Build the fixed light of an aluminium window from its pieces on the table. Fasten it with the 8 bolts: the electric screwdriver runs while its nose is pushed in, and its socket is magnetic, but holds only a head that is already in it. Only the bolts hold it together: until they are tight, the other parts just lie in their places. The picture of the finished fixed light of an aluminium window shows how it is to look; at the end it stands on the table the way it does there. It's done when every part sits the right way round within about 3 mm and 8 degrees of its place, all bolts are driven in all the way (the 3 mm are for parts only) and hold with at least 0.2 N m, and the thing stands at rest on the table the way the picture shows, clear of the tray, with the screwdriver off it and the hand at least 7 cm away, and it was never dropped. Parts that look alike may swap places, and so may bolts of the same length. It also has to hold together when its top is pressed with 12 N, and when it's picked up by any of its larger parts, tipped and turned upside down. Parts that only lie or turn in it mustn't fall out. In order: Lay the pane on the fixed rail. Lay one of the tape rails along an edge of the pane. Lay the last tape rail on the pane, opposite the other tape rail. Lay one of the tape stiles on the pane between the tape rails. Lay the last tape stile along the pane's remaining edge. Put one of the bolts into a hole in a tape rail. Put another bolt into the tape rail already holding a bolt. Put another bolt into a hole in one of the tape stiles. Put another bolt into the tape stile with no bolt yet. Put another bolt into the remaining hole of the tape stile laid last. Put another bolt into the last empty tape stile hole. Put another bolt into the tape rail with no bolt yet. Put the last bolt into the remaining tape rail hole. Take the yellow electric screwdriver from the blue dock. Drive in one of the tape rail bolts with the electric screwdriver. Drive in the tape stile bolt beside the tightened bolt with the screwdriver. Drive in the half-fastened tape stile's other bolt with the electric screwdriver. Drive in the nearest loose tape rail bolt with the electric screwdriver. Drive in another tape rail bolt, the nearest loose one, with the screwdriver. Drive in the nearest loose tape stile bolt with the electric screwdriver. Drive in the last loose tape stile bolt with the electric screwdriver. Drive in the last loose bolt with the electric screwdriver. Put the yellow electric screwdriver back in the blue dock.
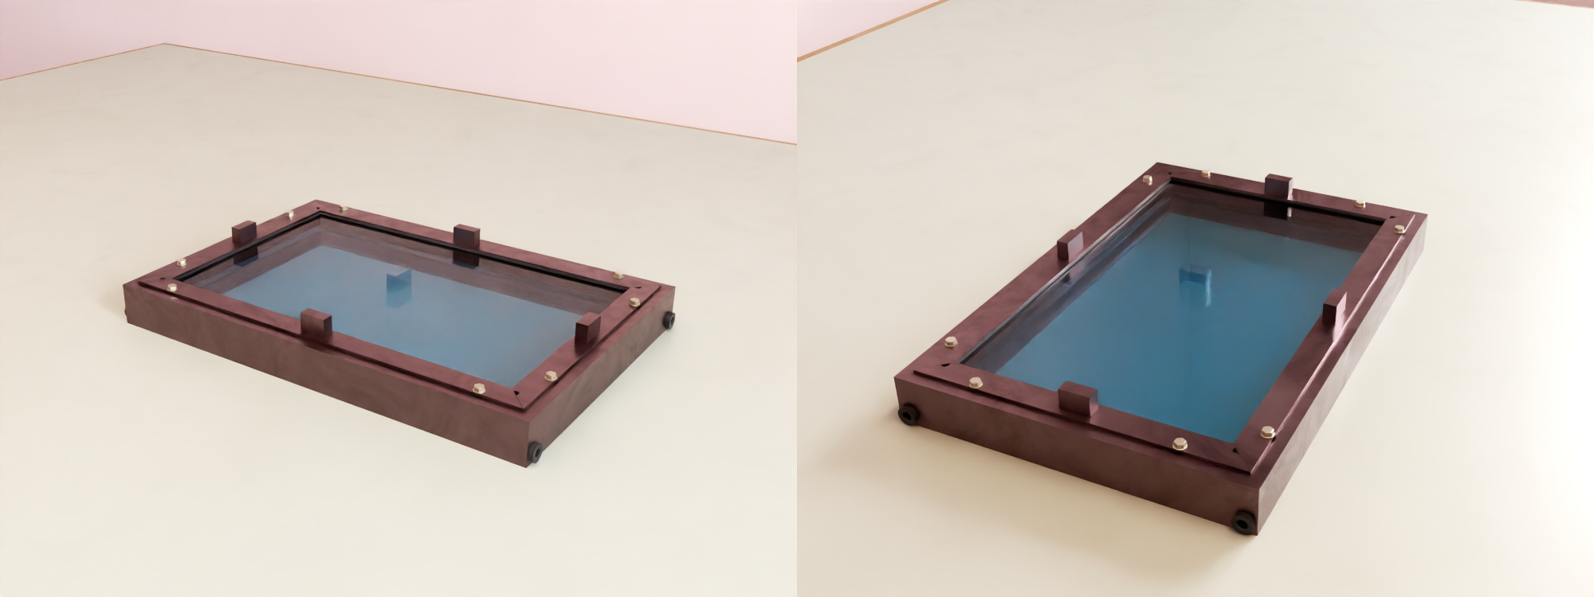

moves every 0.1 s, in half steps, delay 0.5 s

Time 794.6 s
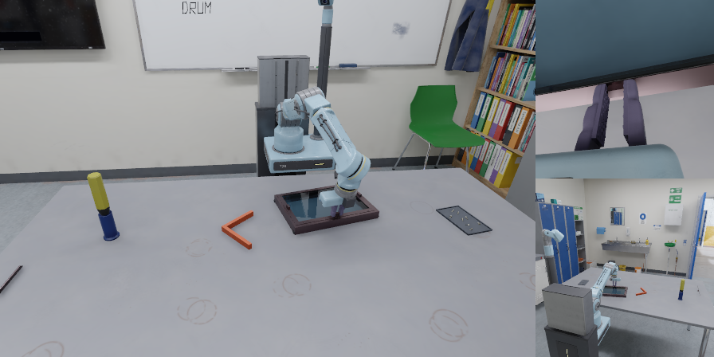C529 R558655472494598520596500529017e538579535

hold
hold
hold
hold
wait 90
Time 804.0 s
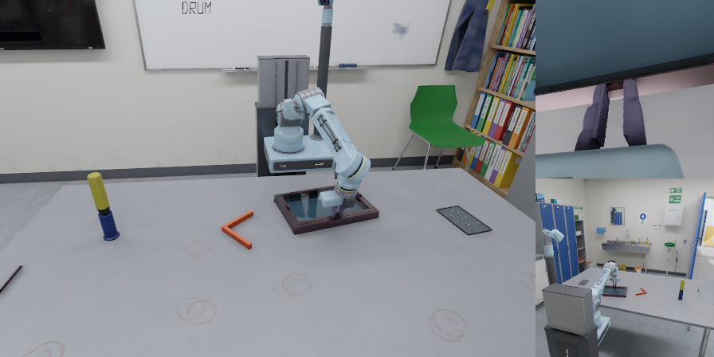C529 R559655472494598519596500528017e538579535

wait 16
R501504497
hold
R502502495
R502502495500502500500
R502502495
R503502492
R505502492
R505502490
hold
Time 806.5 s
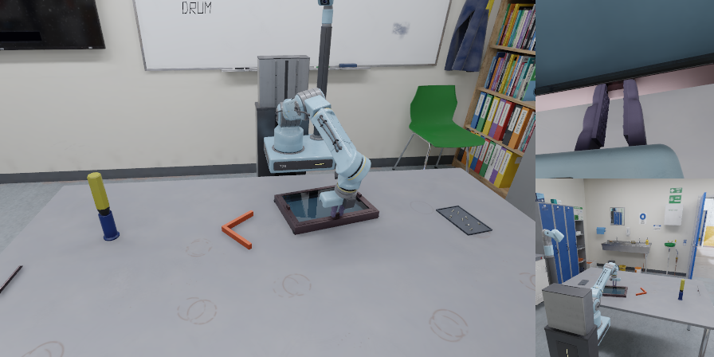C529 R559655472494598520596500528017e538580535

hold
R504502494
R503502497497500499500
R504504499
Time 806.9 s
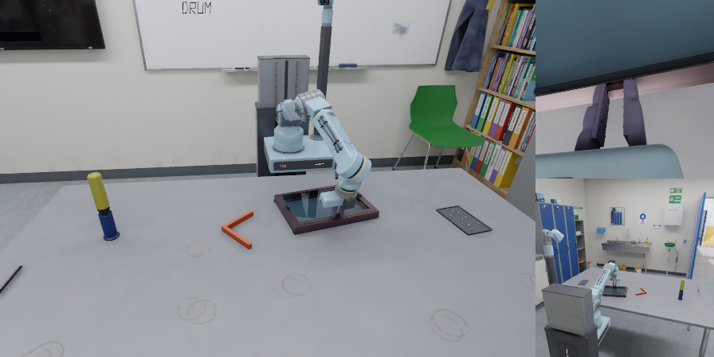C529 R559655471493598521596500528017e539581535

R502504499
R503504501
hold
R501504502
